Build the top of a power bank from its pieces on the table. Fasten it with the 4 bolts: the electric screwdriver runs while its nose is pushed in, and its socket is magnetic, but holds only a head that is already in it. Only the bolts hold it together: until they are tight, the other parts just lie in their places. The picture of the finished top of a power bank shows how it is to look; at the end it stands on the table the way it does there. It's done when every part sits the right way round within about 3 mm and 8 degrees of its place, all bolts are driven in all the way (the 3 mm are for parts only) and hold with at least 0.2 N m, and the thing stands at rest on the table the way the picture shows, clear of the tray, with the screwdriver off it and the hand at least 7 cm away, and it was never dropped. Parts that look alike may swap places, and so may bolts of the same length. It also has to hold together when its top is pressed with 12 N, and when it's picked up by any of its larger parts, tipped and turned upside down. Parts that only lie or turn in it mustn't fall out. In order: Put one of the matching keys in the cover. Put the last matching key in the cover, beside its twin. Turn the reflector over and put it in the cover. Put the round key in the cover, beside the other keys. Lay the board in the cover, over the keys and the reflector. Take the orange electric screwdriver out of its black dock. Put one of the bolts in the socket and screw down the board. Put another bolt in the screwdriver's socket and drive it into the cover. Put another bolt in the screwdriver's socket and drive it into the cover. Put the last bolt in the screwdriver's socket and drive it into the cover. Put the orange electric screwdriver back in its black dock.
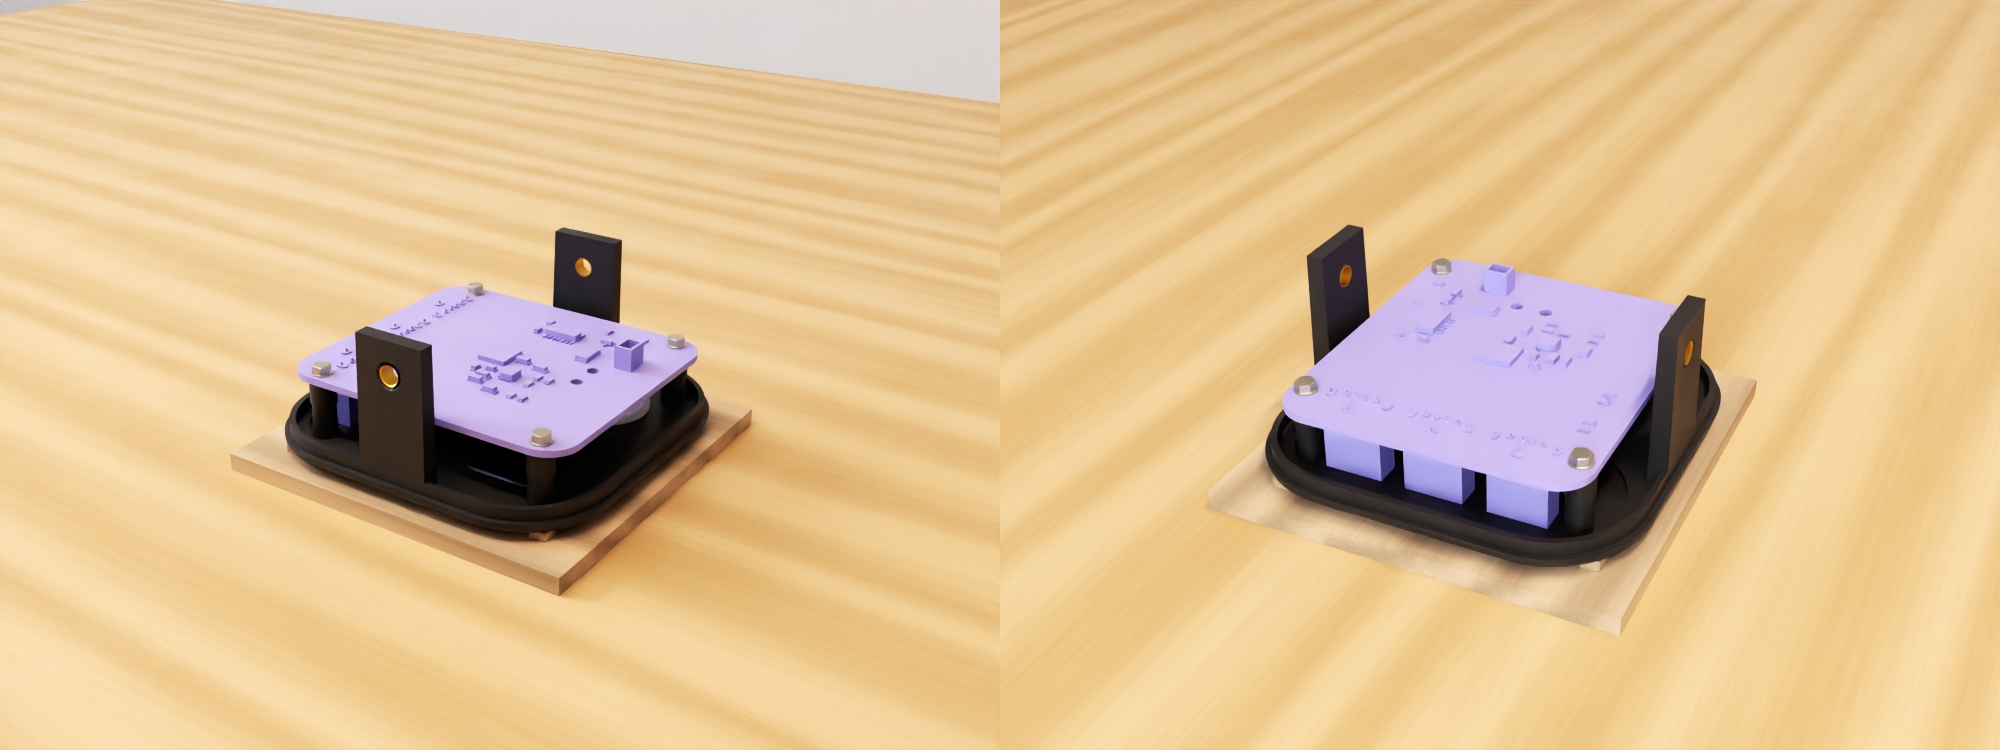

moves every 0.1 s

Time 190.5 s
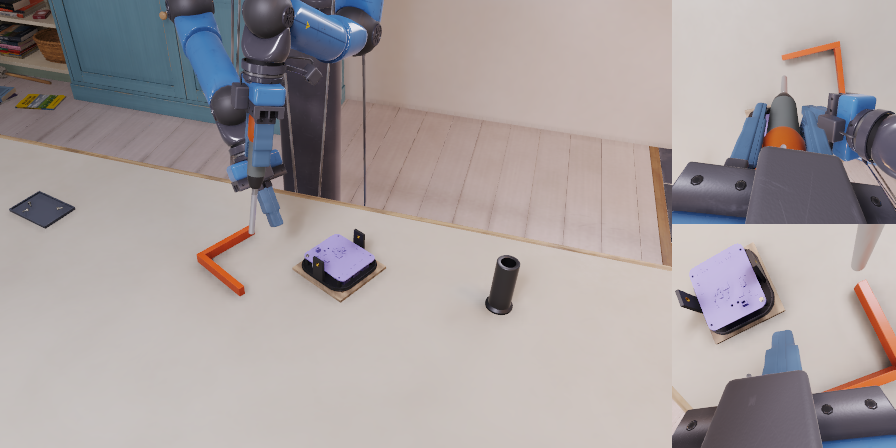C538 R469684481533582453415504447000e423616581 L465640470487596476455516588037e509616548

R448508508500487516500 L474487497502459516500
R448507508500486516507 L477488497502463514500
R448506508501486516500 L483491499502473511500
R448505510502486515500 L490494500501483507500
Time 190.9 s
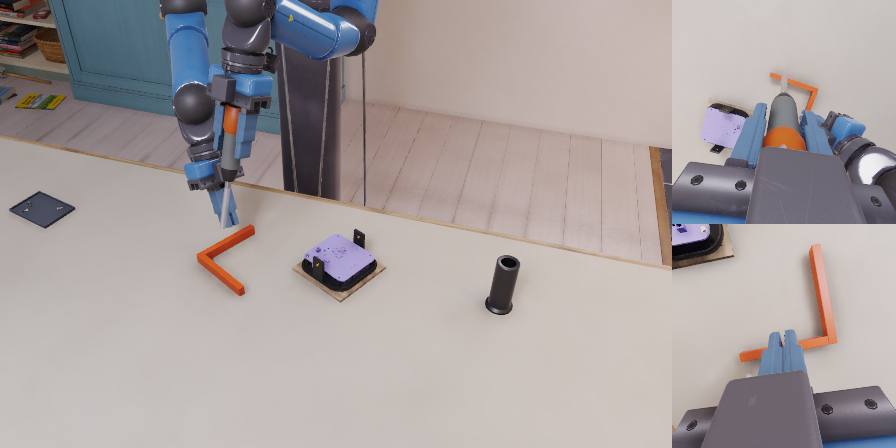C538 R447687485523589460430487430004e419617585 L456636469482594471418502557037e506615547

R449504511503485514500 L496496500501492504500
R449503512504485513500 L499498500
R448503514505485512500
R448503515506484511504
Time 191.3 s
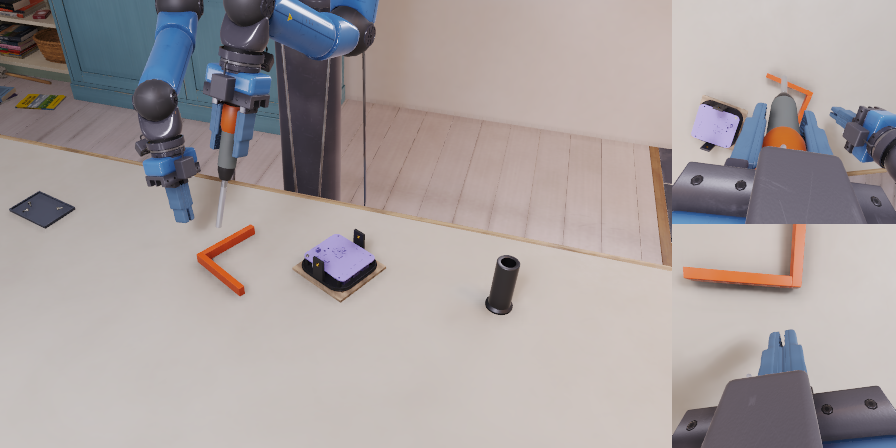C538 R424688491514594471451481415004e416617587 L456635469481594471416500554037e506615546

R449502516506483510500
R449500516507482509500
R450500518508481507500
R451499518508481506500
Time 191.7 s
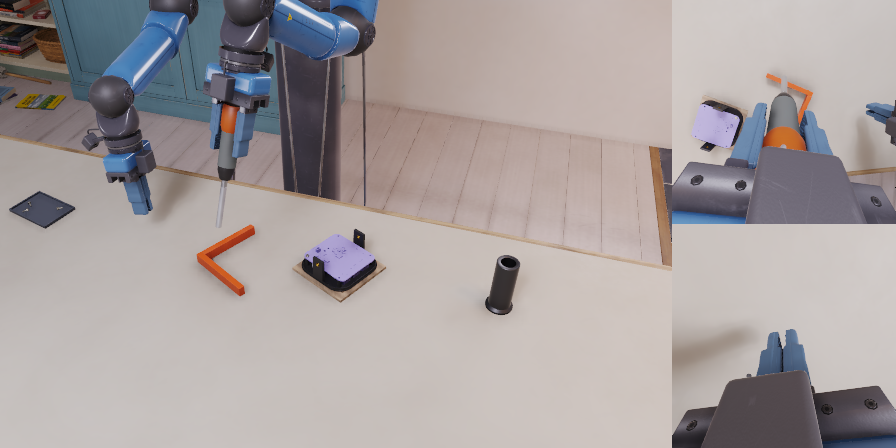C538 R402688499510598484479487403006e413617586 L456635469481594471416500554037e506615546

R451498518508479504500
R452497518508478502500
R453496520509476500500
R453494520509475498500
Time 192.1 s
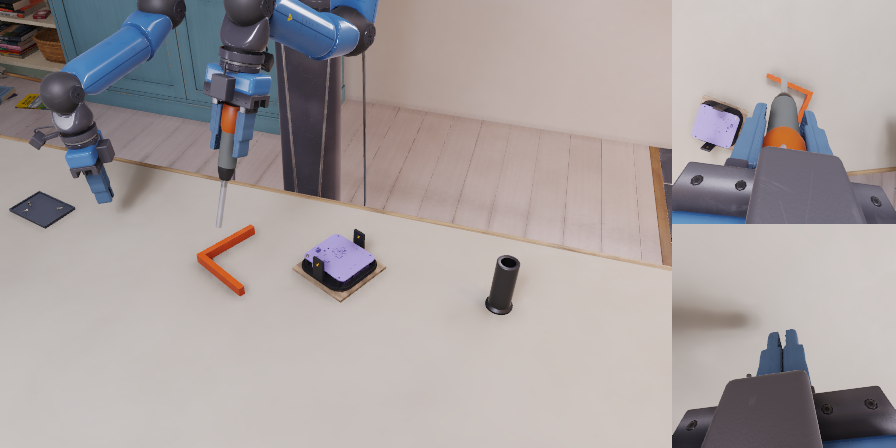C538 R382687507512599500514498401006e408616580 L456635469481594471416500554037e506615546

R453492520508473495500
R454491520507472493500
R457489519506472491500
R462489516505474490500
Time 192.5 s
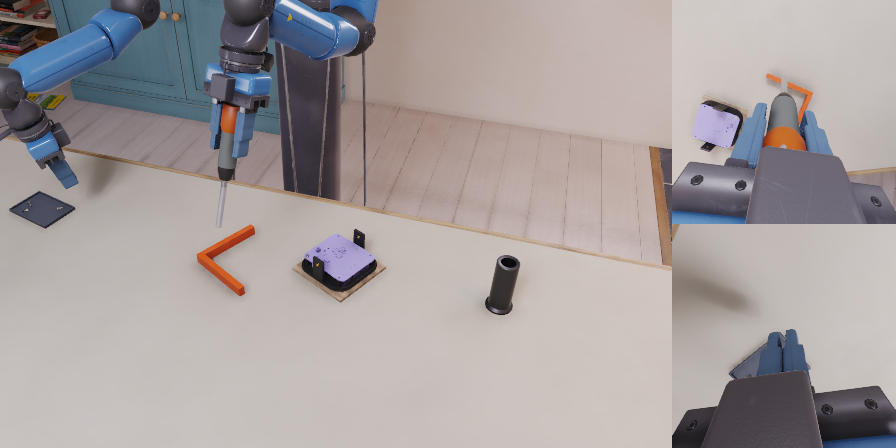C538 R362682516521596516553502415006e397612572 L456635469481594471416500554037e506615546

R472491512503481492500
R483494507502488495500
R493497503501494498500
hold
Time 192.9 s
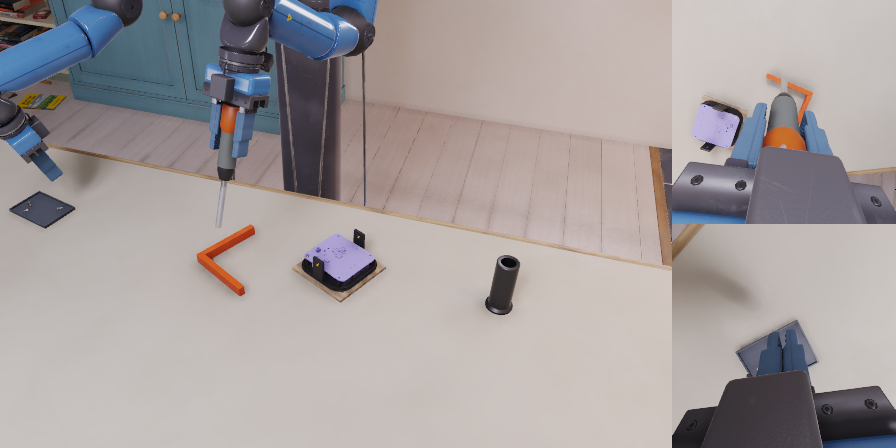C538 R356681518525594522566500425006e390608567 L456635469481594471416500554037e506615546

hold
hold
hold
R499503500e500504500 L500502500
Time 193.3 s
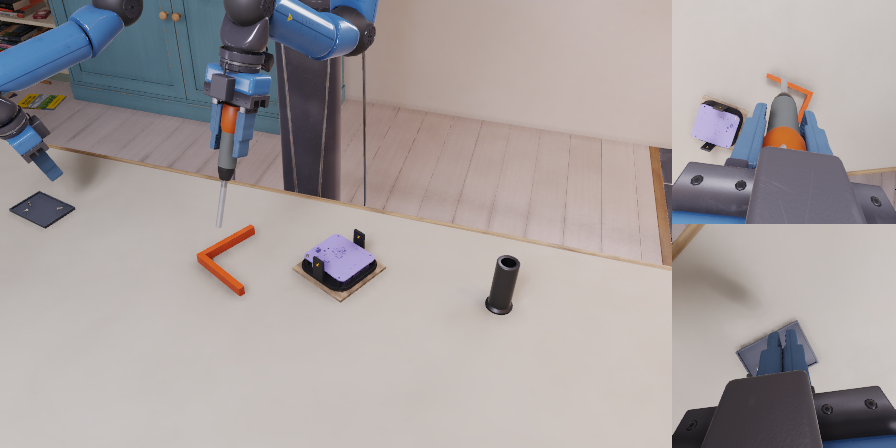C538 R356681518525594522566500425006e390608567 L456635469481594471416500554037e506615546

R500510501e500512500 L500510500e500511500
R500518501e500519501 L500517501e500519501
R500523500e500524500 L500521501e500524500
R500523500e500524500 L500522500e500524500
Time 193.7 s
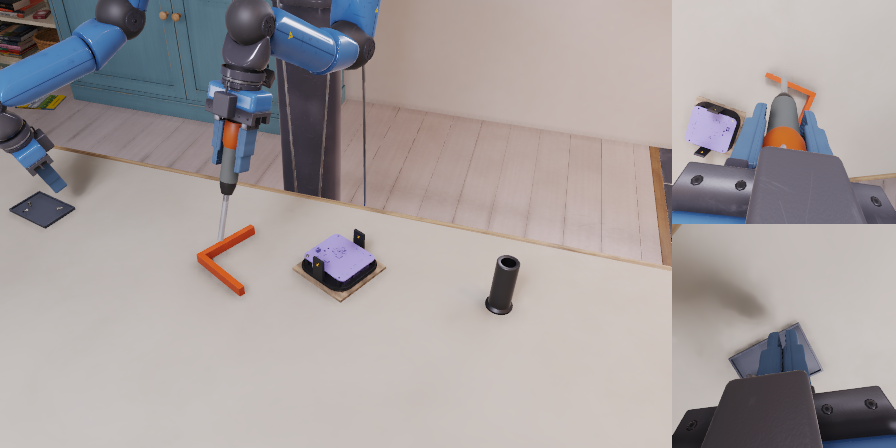C538 R356689518525594522566500424006e390615567 L456644469481594471416500554037e506622547

R500518500e500521500 L500518500e500520500
R500510500 L501509501
hold
hold
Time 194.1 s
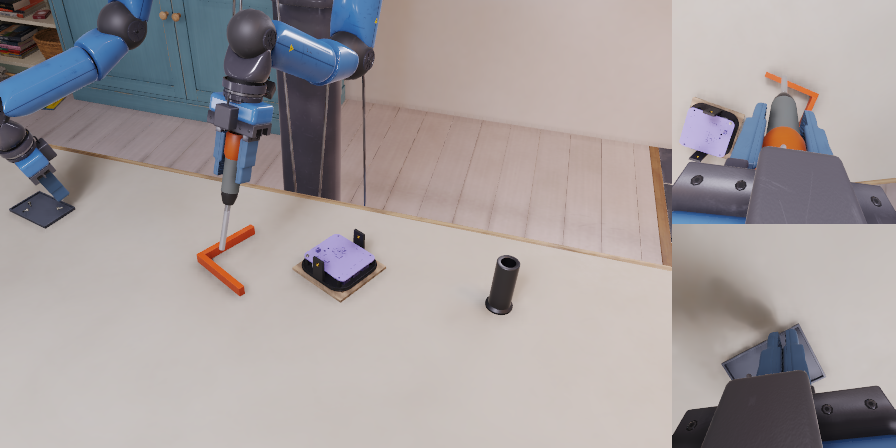C538 R356693518525594522566500424006e390620567 L456648469481594471416500554037e506627547

hold
L500499500
hold
hold
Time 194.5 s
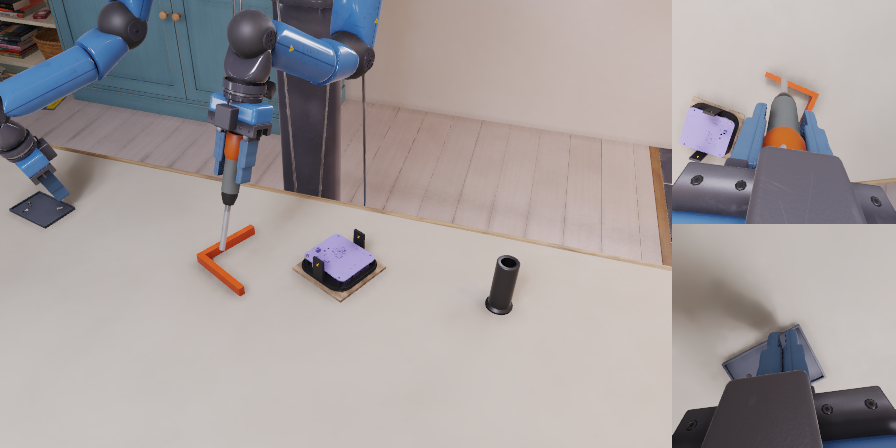C538 R356693518525594522566500424006e390620567 L456648469481594471416500554037e506627547

hold
hold
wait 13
R500499500
R500494500 L500494501
